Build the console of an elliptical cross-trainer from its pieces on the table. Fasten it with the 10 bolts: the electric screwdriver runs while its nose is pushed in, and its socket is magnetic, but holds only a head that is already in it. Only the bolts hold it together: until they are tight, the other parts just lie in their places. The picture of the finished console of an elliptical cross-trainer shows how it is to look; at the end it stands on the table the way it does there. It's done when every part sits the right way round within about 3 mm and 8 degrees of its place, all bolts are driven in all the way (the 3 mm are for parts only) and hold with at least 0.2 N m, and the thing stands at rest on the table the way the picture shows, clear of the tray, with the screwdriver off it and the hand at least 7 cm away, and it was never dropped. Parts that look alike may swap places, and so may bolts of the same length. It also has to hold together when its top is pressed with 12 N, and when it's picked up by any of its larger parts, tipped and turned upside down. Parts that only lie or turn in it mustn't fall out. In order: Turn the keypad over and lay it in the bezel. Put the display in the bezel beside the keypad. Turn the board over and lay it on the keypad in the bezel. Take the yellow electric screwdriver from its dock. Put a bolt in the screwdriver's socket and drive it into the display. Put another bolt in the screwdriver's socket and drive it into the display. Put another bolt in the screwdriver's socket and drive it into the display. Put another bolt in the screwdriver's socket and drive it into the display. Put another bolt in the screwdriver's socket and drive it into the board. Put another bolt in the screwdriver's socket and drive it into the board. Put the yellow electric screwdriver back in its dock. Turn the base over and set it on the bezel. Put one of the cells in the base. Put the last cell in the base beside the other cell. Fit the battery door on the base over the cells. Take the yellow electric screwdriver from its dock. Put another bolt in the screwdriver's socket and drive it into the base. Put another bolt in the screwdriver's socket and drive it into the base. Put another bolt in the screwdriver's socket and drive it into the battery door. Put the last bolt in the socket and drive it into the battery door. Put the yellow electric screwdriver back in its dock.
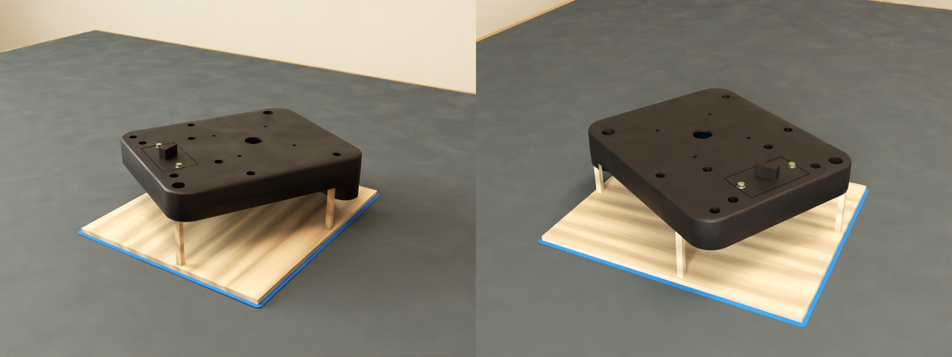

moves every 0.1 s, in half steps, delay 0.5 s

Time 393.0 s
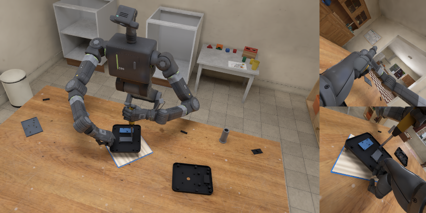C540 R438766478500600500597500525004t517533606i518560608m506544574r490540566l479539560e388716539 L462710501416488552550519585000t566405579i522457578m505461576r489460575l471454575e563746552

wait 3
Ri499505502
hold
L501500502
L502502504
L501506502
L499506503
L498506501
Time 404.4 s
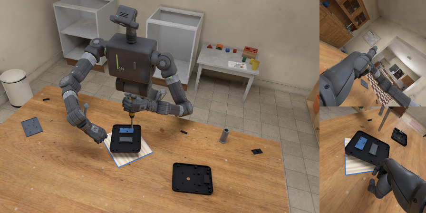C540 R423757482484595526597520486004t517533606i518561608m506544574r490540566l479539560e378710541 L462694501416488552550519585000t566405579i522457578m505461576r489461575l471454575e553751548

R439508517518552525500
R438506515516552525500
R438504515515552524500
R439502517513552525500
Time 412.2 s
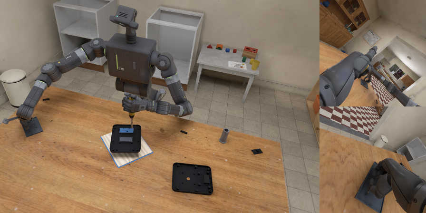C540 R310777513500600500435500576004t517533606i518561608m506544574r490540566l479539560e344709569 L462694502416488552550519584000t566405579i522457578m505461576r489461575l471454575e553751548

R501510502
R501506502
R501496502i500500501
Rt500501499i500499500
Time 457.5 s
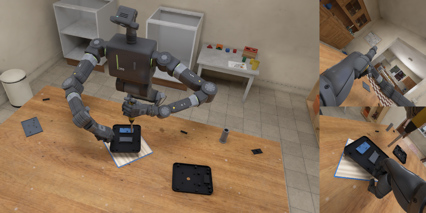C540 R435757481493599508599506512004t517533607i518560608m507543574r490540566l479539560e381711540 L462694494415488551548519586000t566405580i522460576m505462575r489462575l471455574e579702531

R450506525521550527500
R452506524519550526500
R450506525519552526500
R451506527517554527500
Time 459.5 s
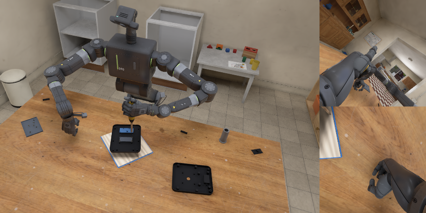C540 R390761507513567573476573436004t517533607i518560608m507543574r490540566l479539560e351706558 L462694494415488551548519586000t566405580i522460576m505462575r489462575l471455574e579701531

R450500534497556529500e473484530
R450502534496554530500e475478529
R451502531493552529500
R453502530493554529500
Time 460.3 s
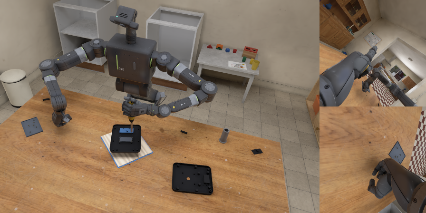C540 R372763518534578552418551476004t517533607i518560608m507543574r490540566l479539560e341702571 L462694494415488551548519586000t566405580i522460576m505462575r489462575l471455574e579701531

R454502534489552531500
R455504531488552532500e489488522
R454504532488550532500 L499498503
R455502531485548531500
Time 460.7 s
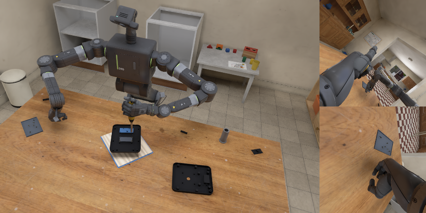C540 R363765523533588535406533506004t517533607i518560608m507543574r490540566l479539560e337699576 L462694494415488551548519586000t566405580i522460576m505462575r489462575l471455574e579702531

R459504533487548530500
R462506532487544530500
R469516526488538525500
R475524520492528518500
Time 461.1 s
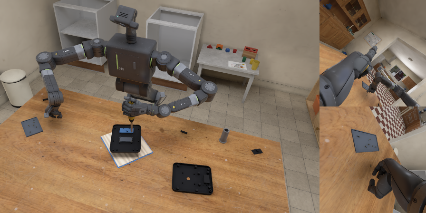C540 R353766528523596518408515537004t517533607i518560608m507543574r490540566l479539560e335697581 L462694494415488551548519586000t566405580i522460576m505462575r489462575l471455574e579701531

R486530512495518512500
R494528506
R499518503 Li500500495
R501506502
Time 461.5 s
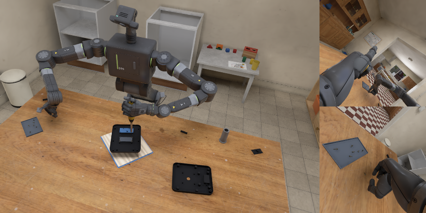C540 R345767533507600504422503563004t517533607i518560608m507543574r490540566l479539560e333698585 L462694494415488551548519586000t566405580i522460576m505462575r489462575l471455574e579701531

hold
hold
hold
hold
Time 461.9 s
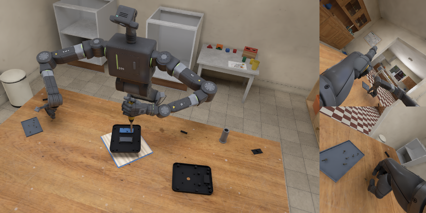C540 R342773535500600500429500571004t517533607i518560608m507543574r490540566l479539560e334701585 L462694494415488551548519586000t566405580i522460576m505462575r489462575l471455574e579701531

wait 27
R498502501
R497506499500502500500
R497508499
R497508499500504500500
R497510499
R497510499
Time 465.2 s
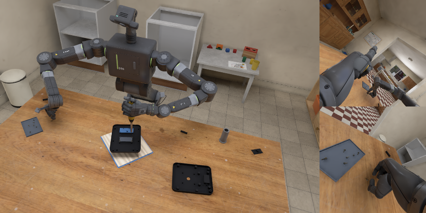C540 R342774535500600500429500571004t517533607i518560608m507543574r490540566l479539560e334701585 L462694494415488551548519586000t566405580i522460576m505462575r489462575l471455574e579701531

R497510499499502498500
R497510499
R497510499
R498510501e501498493
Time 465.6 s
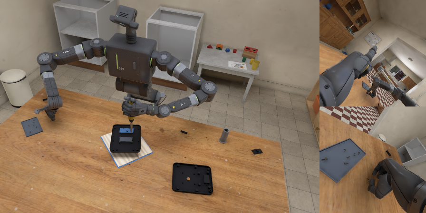C540 R341776535500600501431500572004t517533607i518560608m507543574r490540566l479539560e334702585 L462694494415488551548519586000t566405580i522460576m505462575r489462575l471455574e579701531

R499512503
R501512502
R501510502
R501510502
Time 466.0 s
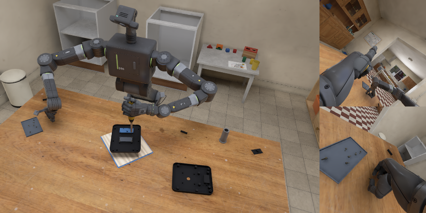C540 R340778534501600500431500573004t517533607i518560608m507543574r490540566l479539560e335703584 L462694494415488551548519586000t566405580i522460576m505462575r489462575l471455574e579701531

hold
R501498502
Ri500500501
Rt501501500
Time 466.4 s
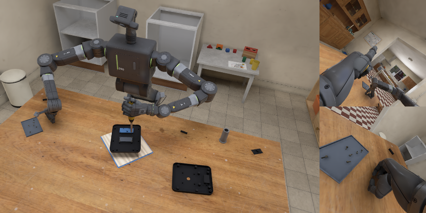C540 R340781534501600500431500573004t517533607i518560608m507543574r490540566l479539560e335703583 L462694494415488551548519586000t566405580i522460576m505462575r489462575l471455574e579702531

hold
hold
hold
hold
hold
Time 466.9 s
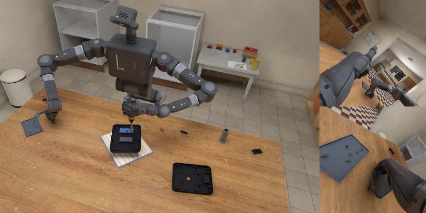C540 R340781534501600500431500573004t517533607i518560608m507543574r490540566l479539560e335703583 L462694494415488551548519586000t566405580i522460576m505462575r489462575l471455574e579702531

hold
hold
hold
hold
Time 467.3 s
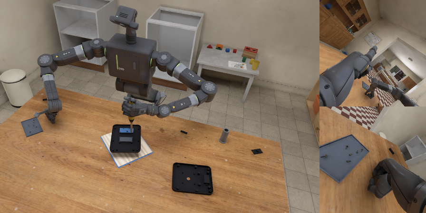C540 R340781534501600500431500573003t518534606i518560608m507543574r490540566l479539560e335703583 L462694494415488551548519586000t566405580i522460576m505462575r489462575l471455574e579702531

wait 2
Rt500501500i500499500
Rt499504500i500495500
hold
Rt500503500i501495500
Rt500502500i500495500
Ri500495500
Rt500503500
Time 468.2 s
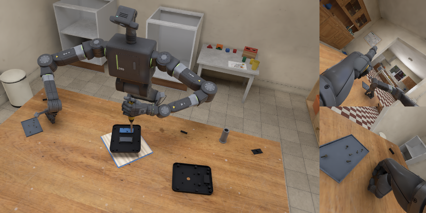C540 R340781534501600500431500573001t518535607i518559608m507543574r490540566l479539560e335703583 L462694494415488551548519586000t566405580i522460576m505462575r489462575l471455574e579702531

Rt500504500
Rt500500499i500499499
Rt501501498i501497498m500500499r500500499l500500499
Rt501504497i501494496m500500497r500500497l500500497
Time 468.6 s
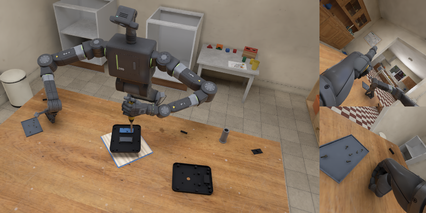C540 R340781534501600500431500573000t517539607i519553608m507543574r490540566l479539560e335703583 L462694494415488551548519586000t566405580i522460576m505462575r489462575l471455574e579702531

R500498500l501500497
R500496500m500500497r500500497
R501492502m500500497r500500497l501501497
R501490502m500500497r500500497
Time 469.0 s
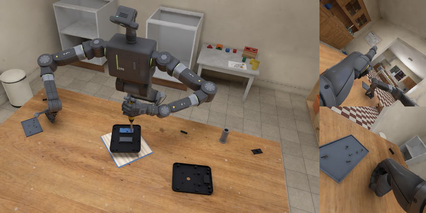C540 R340781534501600500431500573000t518539606i519553608m507543574r490540566l479539560e335703583 L462694494415488551548519586000t566405580i522460576m505462575r489462575l471455574e579702531

Rm500500497r500500497l500500498
Rm500500497r500500497l500500498
Rm500500497l500500498
Rm500500497r500501498l500501498
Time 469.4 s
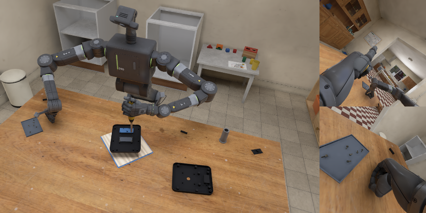C540 R340781534501600500431500573000t518539606i519552608m507544570r490540562l480539556e335703583 L462694494415488551548519586000t566405580i522460576m505462575r489462575l471455574e579702531

Rm500500497
Rm500501498l500501499
Rm500501498r499501499
Rl500501499
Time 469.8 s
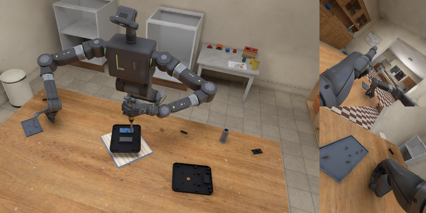C540 R341780534501600500431500573000t518539606i519552608m507544566r491540558l479540553e335703583 L462694494415488551548519586000t566405580i522460576m505462575r489462575l471455574e579702531

Rr499501499
Rt500506497i501494497r500502499
Rt501512493i502489492m500500502r500501501l500500501
R501496502t502514491i503486490
R501490502t502515491i503485490 L495496503
R501478502t502516490i503485489 L487494505
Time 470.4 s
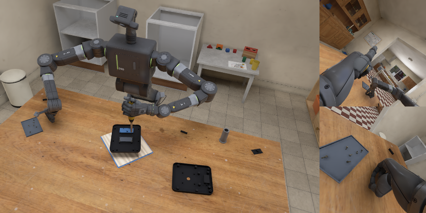C540 R340780534501600500431500573000t518539606i519552608m507545563r490541557l478541551e335703583 L462694494415488551548519586000t566405580i522460576m505462575r489462575l471455574e579702531

R507464501500504496500 L474492507
R514452497500508491500t502517489i503484488 L463490511
R527452492500518479500t503517488i504484487 L449488511
R540460485502526470500t503518488i504483487 L440486512
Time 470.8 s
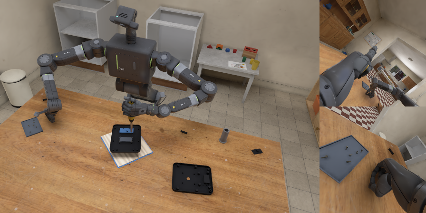C540 R341780534501600500431500573000t518540606i520552608m507545564r490542557l478541552e335703583 L462694494415488551548519586000t566405580i522460576m505462575r489462575l471455574e579702530

R552468479503532460500i504483486m500500499r500500499 L427484512
R558472478503534455500t503519487i504482486e505492484 L419482514499502498500
R561472478501538452500i504482485r500501499l500500499e502482487 L411482516
R564472479501538452500t503520486i504481485e501478490 L407480518
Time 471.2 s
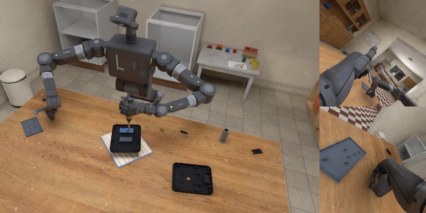C540 R342773533505600500434503575000t518540606i519552608m507545564r490542558l478541552e334700584 L456693495415488551548519585000t566405580i522460576m505462575r489462575l471455574e575704527

R564470479501538452500 L405480522
R562472480501538452500i504481484m500500499r500500499 L403480523
R560472481501538452500 L404482520
R563474482501538452500 L405480517500500500500
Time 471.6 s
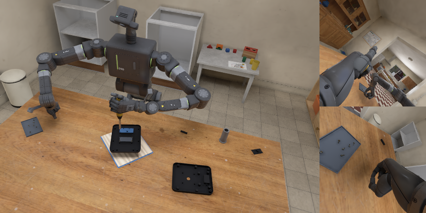C540 R353767529530595498454516587000t518540606i519552608m507545564r490542557l478541552e335699581 L442690497415488552549519585000t566405580i522460576m505462575r489462575l471455574e564709519

R567474482500540450500e497514515 L405480517
R568474484501538452500e493508517 L407478516499500498500
R568472486501538452500e493502520 L407478518499500498500
R568472486503538451500e492506523 L406480519
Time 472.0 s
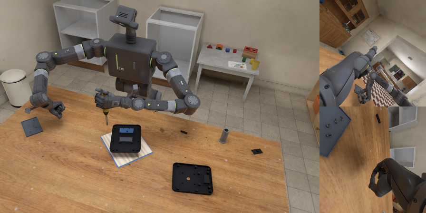C540 R366761525557581487485526595000t518540606i519552608m507545563r490543556l478541551e335699581 L423687500415488552549520585000t566405580i522460576m505462575r489462575l471455574e547716511

R568472484501538452500 L406478519
R571474484501538452500 L407480516499500498500
R571474484501538452500 L415478514
R568478484501536456500 L425480513
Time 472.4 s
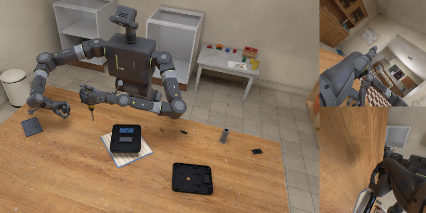C540 R379756520575560471518524595000t518540606i519552608m507545563r490543556l478541551e334701584 L404684503416488553550519584000t566405580i522460576m505462575r489462575l471455574e528719507

R567480480500528466500 L439486513500500500500
R562482476500518479500 L450494509
R552486474499508489500 L471506504
R540492476 L488514504
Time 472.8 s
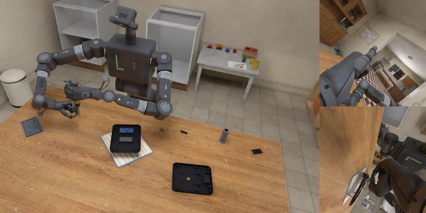C540 R392750516580536452547512587000t518540606i519552608m507545563r490543556l478541551e333704589 L385681506416488553551519584000t566405580i522460576m505462575r489462575l471455574e509718506

R524496485e506500481 L501514502
hold
hold
L502496504
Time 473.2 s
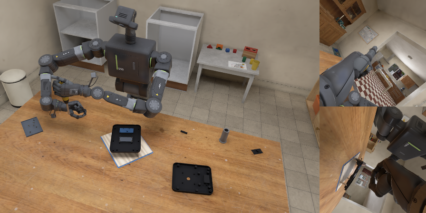C540 R404746511576520439562501578000t518540606i519552608m507545563r490543556l478541551e334709590 L373679508417488554551519584000t566405580i522460576m505462575r489462575l471455574e498718508

hold
hold
hold
hold
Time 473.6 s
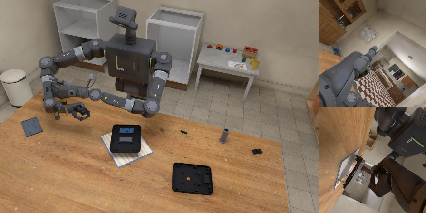C540 R407745508576519438563500578000t518540606i519552608m507545563r490543556l478541551e335709587 L372682508416488553551519584000t566405580i522460576m505462575r489462575l471455574e498720508

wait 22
L512498505499498498500
L527500508499494498500
L547504511499490498500e530542518
L559508516498486501500e537556526
L565510519498484501500
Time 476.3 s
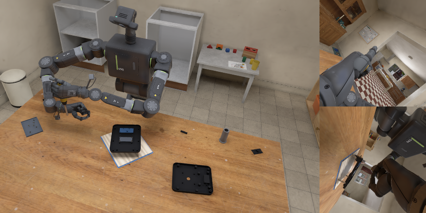C540 R407745508576519438563500578000t518540606i519552608m507545563r490543556l478541551e335709587 L372682508416488553551519584000t566405580i522460576m505462575r489462575l471455574e498720508

L566512521500482500500
L562510523500484500500
L555510522499486498500
L543508517497490499500e527532524
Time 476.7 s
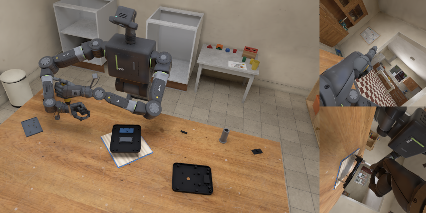C540 R407745508576519438563500578000t518540606i519552608m507545563r490543556l478541551e335709587 L379683510413488548546519587000t566405580i522460576m505462575r489462575l471455574e503727512

L529508512498494501500
L514506506500496500500
hold
L504498503
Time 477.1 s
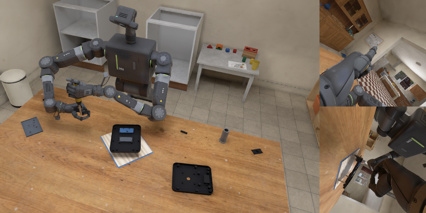C540 R407745508576519438563500578000t518540606i519552608m507545563r490543556l478541551e335709587 L391686513408488538536519591000t566405580i522460576m505462575r489462575l471455574e509739519

hold
hold
hold
hold
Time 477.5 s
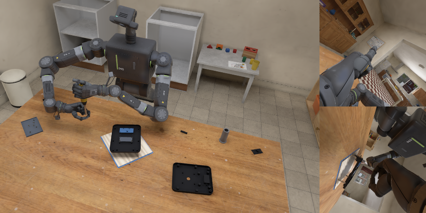C540 R407745508576519438563500578000t518540606i519552608m507545563r490543556l478541551e335709587 L394687514407488535532519593000t566405580i522460576m505462575r489462575l471455574e511742522

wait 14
R504492500
R504484500
R506480499e497484495
R504482500
R504484500
R504488500
R504490500e499490494
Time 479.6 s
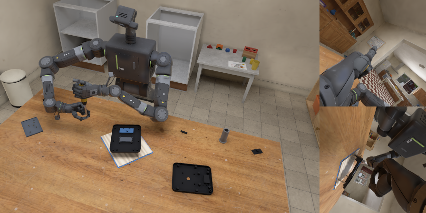C540 R407745508576519438563500578000t518540606i519552608m507545563r490543556l478541551e335708587 L394687514407488535532519593000t566405580i522460576m505462575r489462575l471455574e512742522

R503492501
hold
R503494501
hold
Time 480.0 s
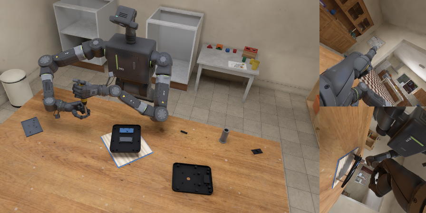C540 R408742508576519438563500578000t518540606i519552608m507545563r490543556l478541551e334706587 L394687514407488535532519593000t566405580i522460576m505462575r489462575l471455574e512742522

R504494503
hold
hold
hold
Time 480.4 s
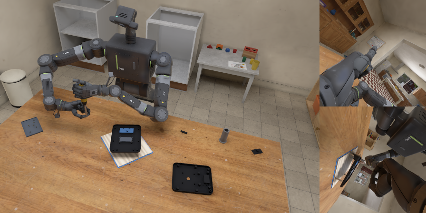C540 R408741507576519438563500578000t518540606i519552608m507545563r490543556l478541551e334705586 L394687514407488535532519593000t566405580i522460576m505462575r489462575l471455574e512743522

hold
hold
hold
hold
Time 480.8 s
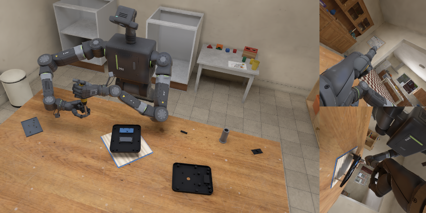C540 R408740508576519438563500578000t518540606i519552608m507545563r490543556l478541551e334705586 L394687514407488535532519593000t566405580i522460576m505462575r489462575l471455574e512742522

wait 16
R503498501
hold
hold
hold
R503496501
hold
hold
Rt504520486
hold
hold
hold
hold
hold
hold
hold
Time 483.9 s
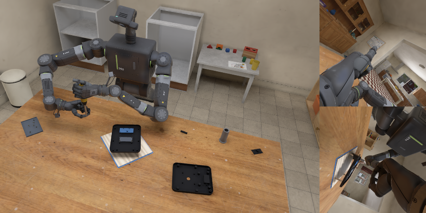C540 R408740508576519438563500578000t518540607i519552608m507545563r490543556l478541551e334705586 L394687514407488535532519593000t566405580i522460576m505462575r489462575l471455574e512742522

hold
hold
hold
R504498503
hold
R503500501
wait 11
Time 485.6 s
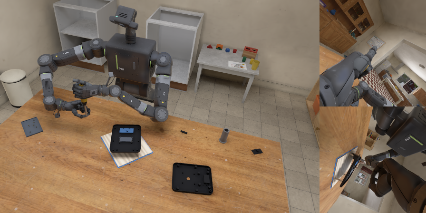C540 R408740507576519438563500578000t518540606i519552608m507545563r490543556l478541551e334705586 L394688514407488535532519593000t566405580i521460576m505462575r489462574l471455574e512743522

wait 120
R504496503
Rt502511494i502489493
R503498501t499500500i500499500
Rt500499500i500501500
R503498501t500498500i500502500
Rt501497500i500503500
Rt500497500i499503500
Rt500494500i499507500m500499504r500500503l500500502
Rt500497500m500498507r500499504l500499503
Rm499499508r500498507l501497504
